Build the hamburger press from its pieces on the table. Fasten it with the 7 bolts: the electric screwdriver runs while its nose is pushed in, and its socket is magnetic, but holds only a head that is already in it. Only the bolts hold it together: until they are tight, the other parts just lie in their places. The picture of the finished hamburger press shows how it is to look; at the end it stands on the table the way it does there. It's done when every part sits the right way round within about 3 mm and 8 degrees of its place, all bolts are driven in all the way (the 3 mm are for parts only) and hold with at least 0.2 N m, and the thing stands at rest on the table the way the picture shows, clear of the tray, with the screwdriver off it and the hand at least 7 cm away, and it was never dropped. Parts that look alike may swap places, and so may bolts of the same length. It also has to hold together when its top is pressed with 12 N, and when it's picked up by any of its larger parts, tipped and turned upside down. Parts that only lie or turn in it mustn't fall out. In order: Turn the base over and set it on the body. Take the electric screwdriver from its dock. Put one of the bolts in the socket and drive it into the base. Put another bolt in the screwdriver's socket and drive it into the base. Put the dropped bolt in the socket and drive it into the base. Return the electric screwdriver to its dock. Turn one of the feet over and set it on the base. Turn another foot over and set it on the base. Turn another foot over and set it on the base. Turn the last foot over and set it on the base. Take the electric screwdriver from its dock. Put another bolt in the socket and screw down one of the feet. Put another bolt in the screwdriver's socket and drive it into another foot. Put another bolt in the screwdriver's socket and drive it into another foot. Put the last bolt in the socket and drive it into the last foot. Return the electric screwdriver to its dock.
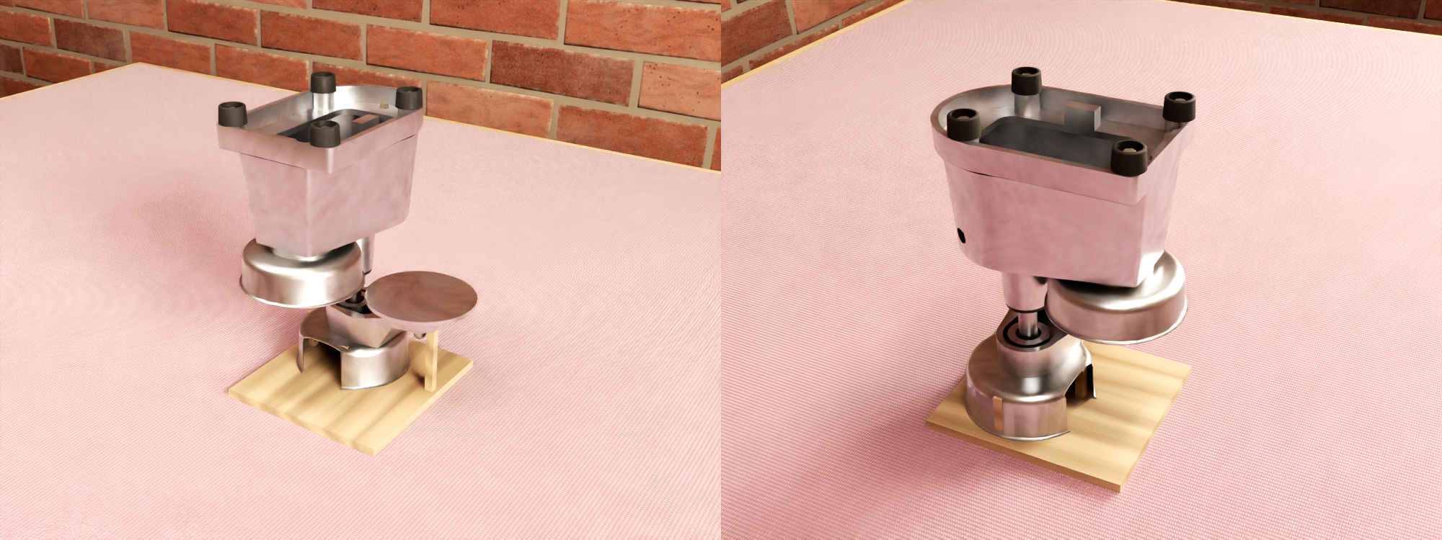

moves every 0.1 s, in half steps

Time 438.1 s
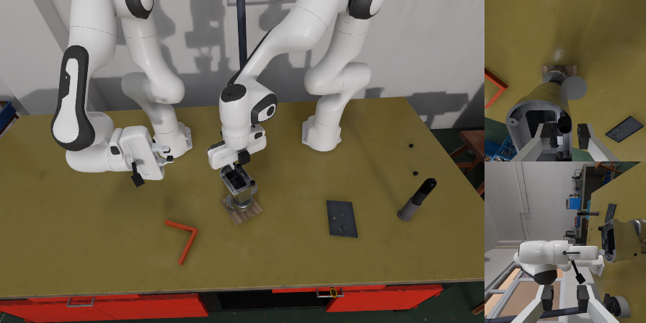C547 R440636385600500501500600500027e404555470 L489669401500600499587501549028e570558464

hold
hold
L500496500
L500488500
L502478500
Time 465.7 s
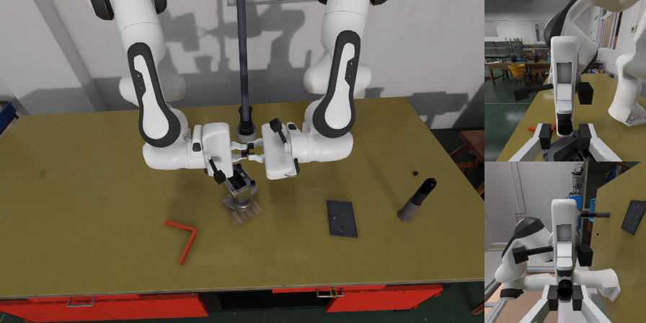C547 R496636386600500502500600500015e414555468 L497636386400501497497500600027e577555472

L500500500
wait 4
L502500500
L506500501
R498500500 L516500500
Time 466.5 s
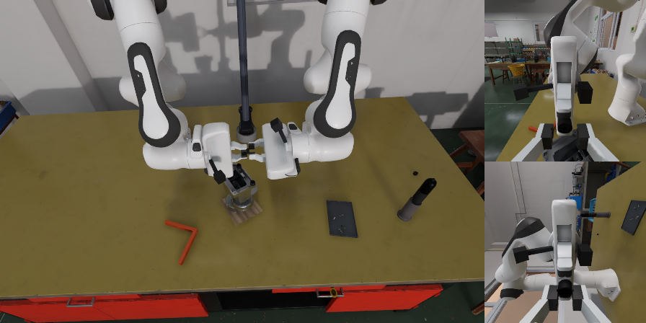C547 R496636386600500502500600500015e414555468 L498636386400501497497500600027e577555472

R494500499 L532504501
R490502499500500502500 L550508505502500496500
R484506500501500510500 L567514509501500490500
R480512502502500520500 L581520513502500486503e499498530
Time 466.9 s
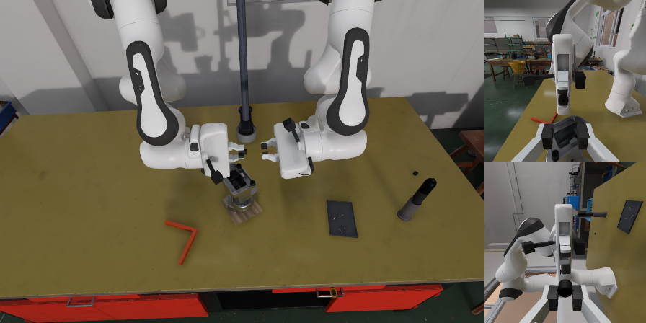C547 R494637386600505502495600500015e414555469 L510638388400506497497499600027e578555476

R475520503502500534500 L591528514502502482500
R475526505501500544500 L595532514502502478500
R475530505502502553500 L597534515503500476500
R475532507502502557500 L597534517503500476500
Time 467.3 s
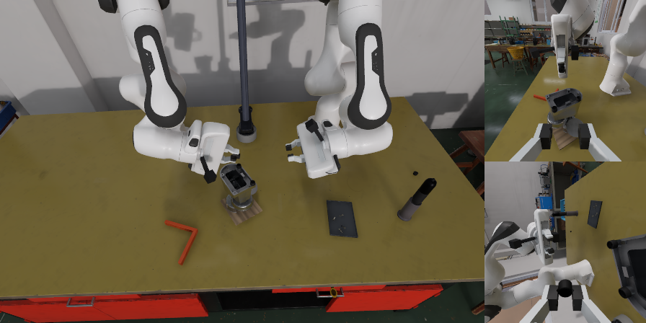C547 R489642387595532502468595502015e414555478 L527644390402518497497498600030e578555482

R475530507502502559500 L599534517503500476500
R477530506501502561500 L599536517503500474500
R479530506501504561500 L599536519503500474500
R479532508502504559500e521506528 L599536519503502476500
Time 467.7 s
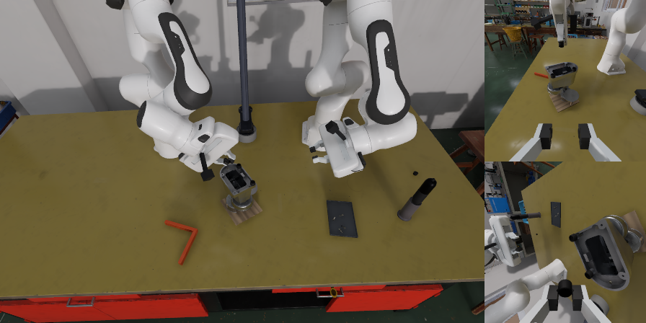C547 R483649388570571501429570505015e416556486 L550652395407537497496497600030e579555485

R479532510500504558500 L597536519503500476500
R479534510500502558500 L595536518503500476500
R479534510500502558500 L594534520501500474500
R479536512500504558500 L598534523503500474500
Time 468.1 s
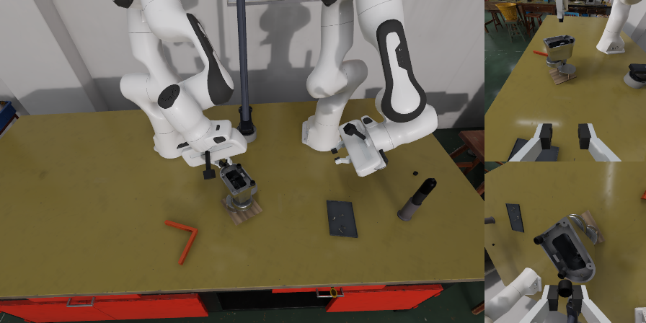C547 R479656390535593501407535507015e421557489 L570659399414551497495497600030e580555485

R478538514498504554500 L598534525503500474500
R480538514499502550500 L598536523503500474500
R483538510500502540500 L596536523503500474500e504500484
R487534507499502526500 L598536523503500474500
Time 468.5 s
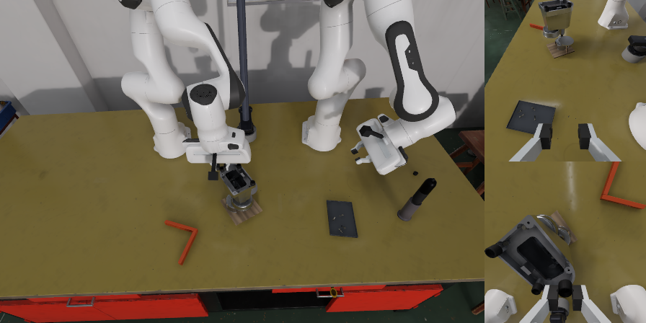C547 R475663392504600499401504510015e426558488 L590666404424565498493496600030e581555484

R494528503501500512500 L600536525503500474500
R498522502500500504500 L602538527503500474500
R500514502500500502500 L600538527503500474500
R500508502 L598538525501498472500
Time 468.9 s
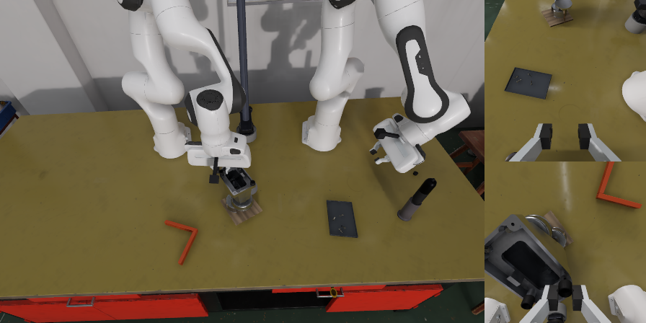C547 R474667393500600499400500510015e427558484 L608673409435576498493496600030e584554480

R500504500 L596540525501498472500
L594542524503498472500
L592544524503498472500
L590542524501500470500
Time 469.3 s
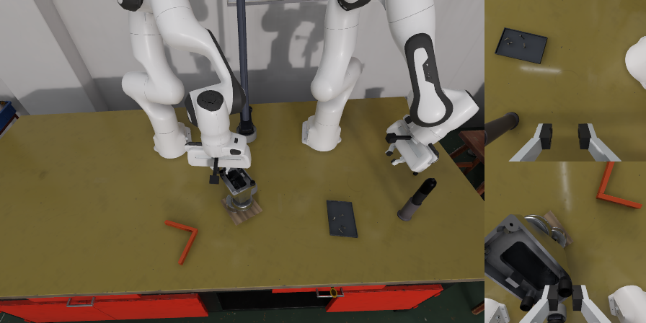C547 R474668393500600499400500509015e426558484 L630682415452588498490496599030e590555476

L590544524501500470500
L592546524501498470500
L594550524501496470500
L594550522501498468500
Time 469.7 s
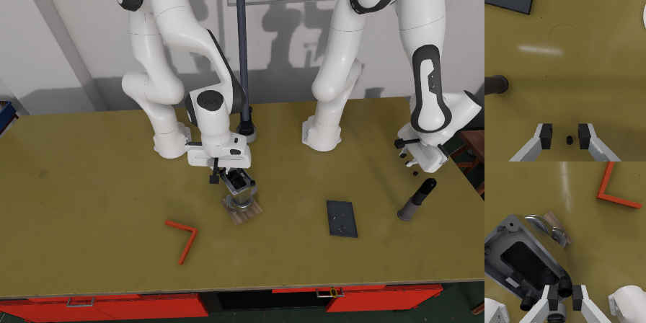C547 R474668393500600499400500509015e426558484 L646690419468595499489498599030e598556470

L592552522502498466500
L588556522502498466500
L580558519501498468500
L570558518501498472500
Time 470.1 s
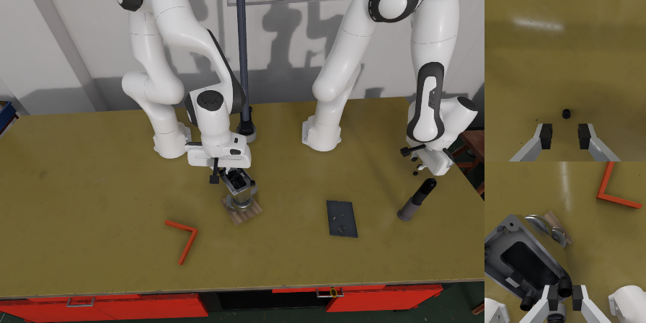C547 R474668393500600499400500509015e426558484 L666703424491600500487499599030e610560462

L553552512500498478500
L533542508500500484500
L516528502499500490500
L506514501
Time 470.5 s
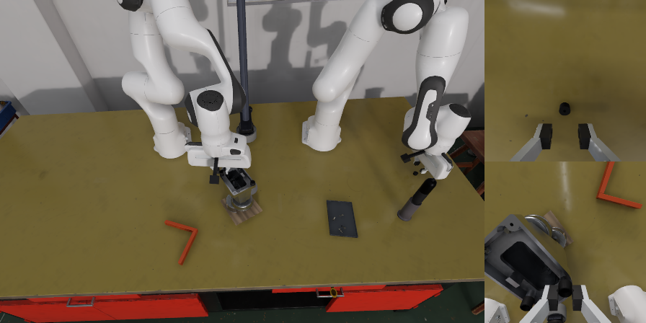C547 R474668393500600499400500509015e426558484 L672710426500600500486500599030e618565456

L502506498
hold
hold
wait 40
L500502500
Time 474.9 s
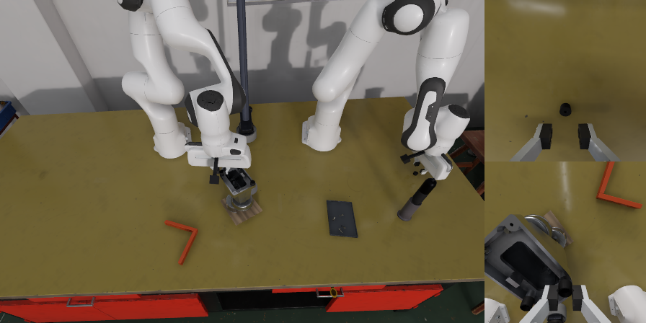C547 R474668393500600499400500509015e426557484 L672711426500600500486501599030e619566455

R500504500 L500508500
R500506500 L500516500
R500508498 L500522500
R500506498e504502496 L500524500
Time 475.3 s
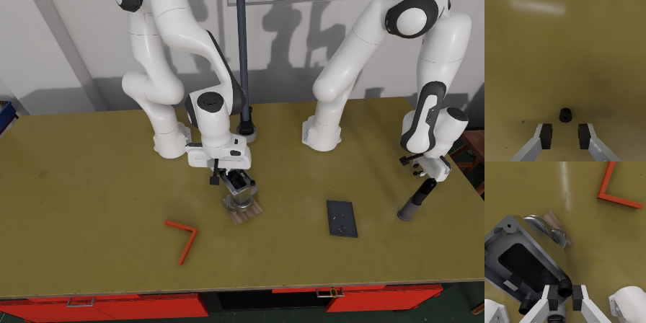C547 R474669392500600500400500509015e426557483 L672714426500600500486500599030e621568454

R500504500 L500522500
R500502500 L500518502
L500512500
L500506500
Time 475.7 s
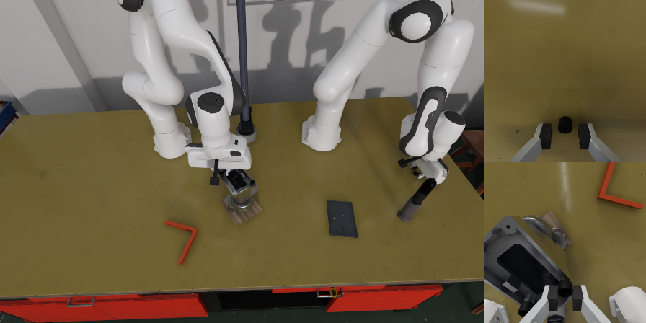C547 R474669392500600499400500509015e427558483 L672718426500600500486500599030e624570452

L500502500
hold
L500500500500500500470
hold
hold
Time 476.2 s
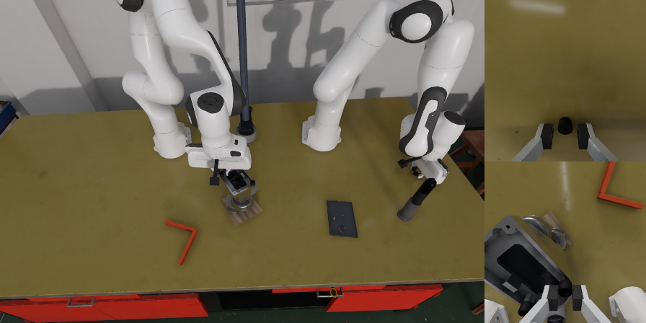C547 R474669392500600499400500509015e427558483 L672718426500600500486501599028e624570452

hold
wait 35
R500502502500500500514
R500502500500500500513 L500494500
L500486500
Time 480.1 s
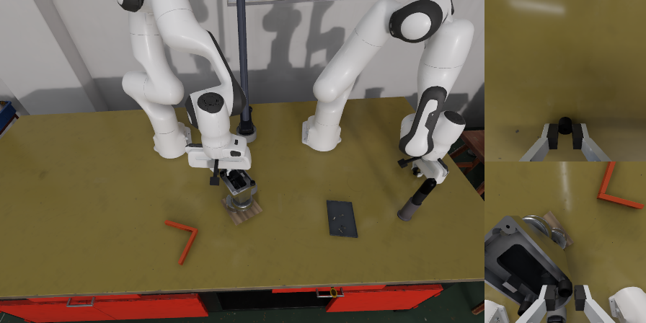C547 R474669392500600499400500509027e427558483 L672717426501600499486501599016e624570452

L492474497500500502500
L478462496501500506500
L459448491501500510500
L441440488500502516500
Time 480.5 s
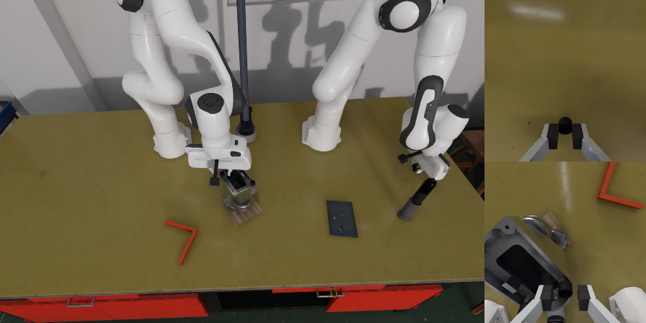C547 R474669392500600499400500509028e427557482 L666708424496600500486500599016e617565456

R500496500 L424438482500502520500
R500490500 L414438478499502524500
R502478500 L410440476499504526500
R502470500500500496500 L410440476499504528500
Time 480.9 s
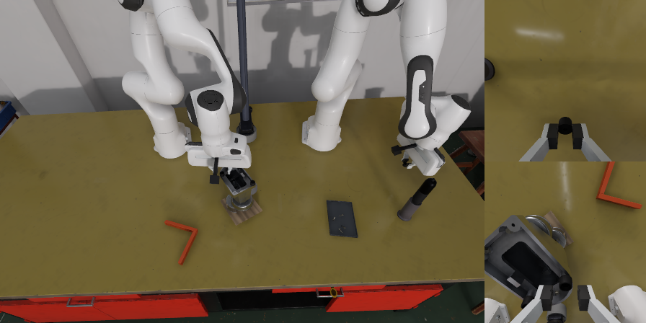C547 R474667392500600499400500509028e427558484 L651697421482598499488499599016e602557466

R502464498500500486500 L408442474499502528500
R502462498501498476503 L408444474499502528500
R506462497500496464500 L408448476499502530500e448492533
R511462495501496454500 L408448476499502530500
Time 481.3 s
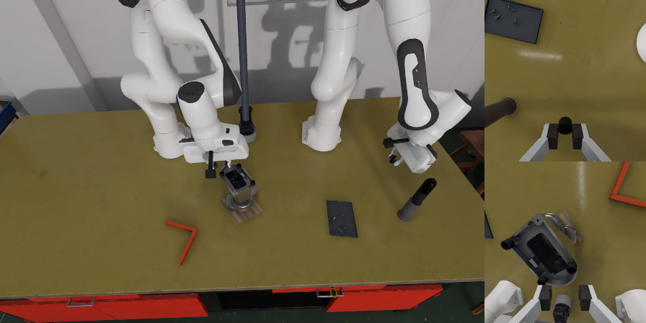C547 R476659392521598499402521507031e424558490 L630685415462592499489497599016e590555475

R513464495502496446496 L404450475499502530500
R515466494500496444500 L402450473499502528500
R513466491500498444500 L402456473499502530500
R513468491500498442500 L403460471497502530500
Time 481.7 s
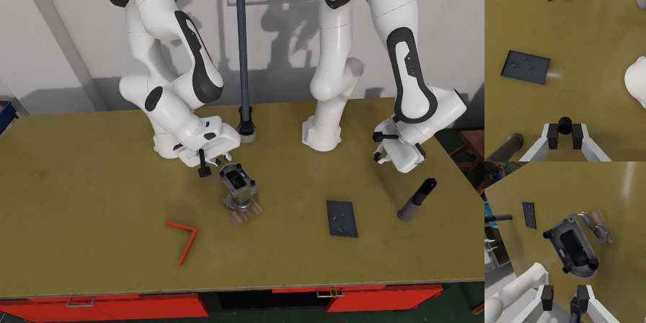C547 R478651391557582500418557505027e418557491 L610675410445584499491496600016e582555482

R513468491500496442500 L402462473497502530500
R515468492498496441500 L402458473499502530500
R515468492498498441500 L404460475499502530500
R515470492500498442500 L404462475497502530500
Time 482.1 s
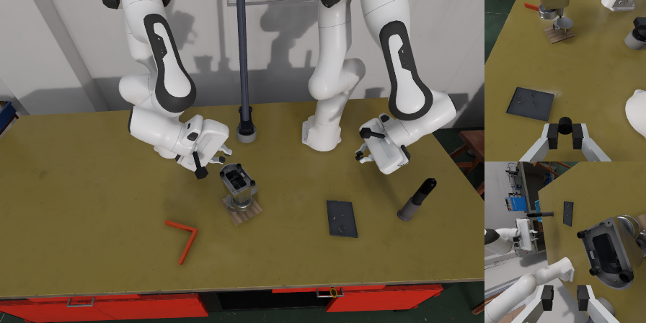C547 R481645389583556500444583502027e413555487 L592668405432573499493495600016e579555485

R517470492500498444500 L402464475497500530500
R519468490498498443500 L402462473497500528500
R521470492498498445500 L400464475497502528500
R521476492499498452500 L398464475497502528500
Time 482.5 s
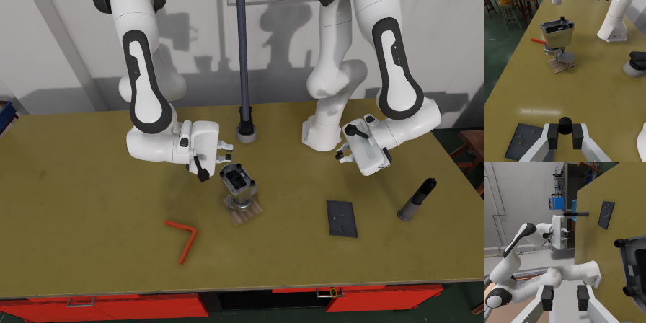C547 R486638387599515501485599500027e411555477 L570660399418557498496496600016e578555487

R523482494500498464500 L398468477499500530500
R523488496501498476500 L400468477497500528500
R518494500 L400468479497500528500
R512498501 L398464479497500528500
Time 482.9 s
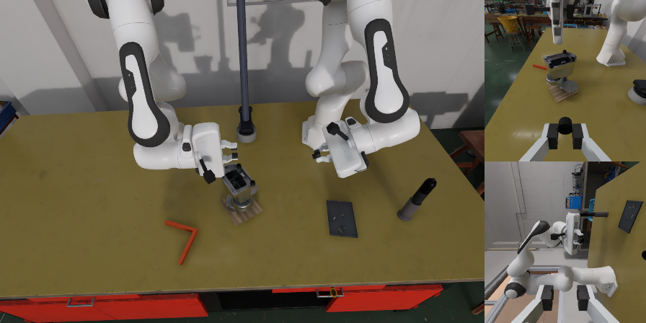C547 R489636386600501502499600500027e412555470 L551654395409542498497497600016e579555486

L400462479497500528500e494500485
L400462479497500526500
R500502500 L400466479499500526500
L399470481499500526500
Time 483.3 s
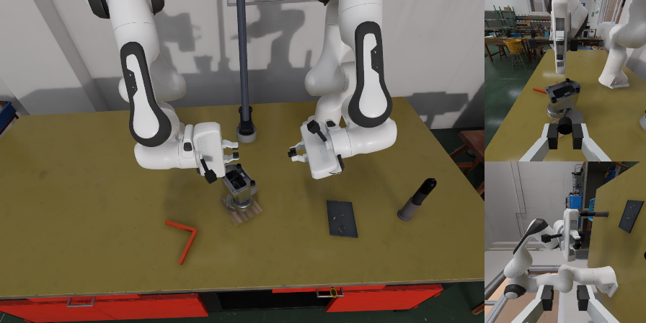C547 R490636386600501502499600500027e412555470 L528645391403523499498498600016e578555483

L401470485497498526500
L403468487497498524500
L405468488498498522500
L413470486500500520500
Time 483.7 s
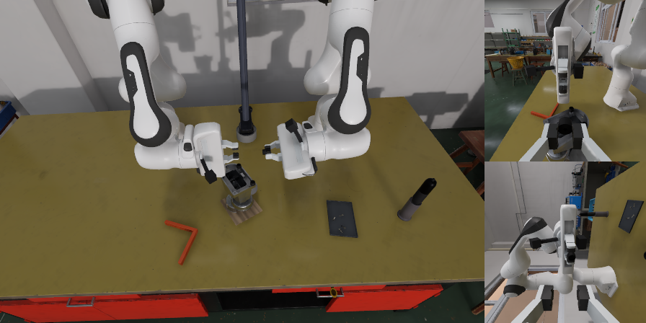C547 R490636386600501502499600500027e412555470 L508639388400507498498499600016e578555477

L427476488498500516500
L445484492499500510500
L466494496
L482498500
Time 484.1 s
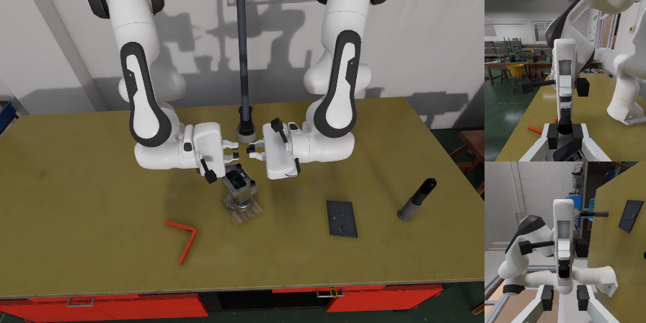C547 R490636387600501502499600500027e412555470 L498636387400501498498499600016e577555472

hold
L498500500
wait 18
R502500500
R504500500
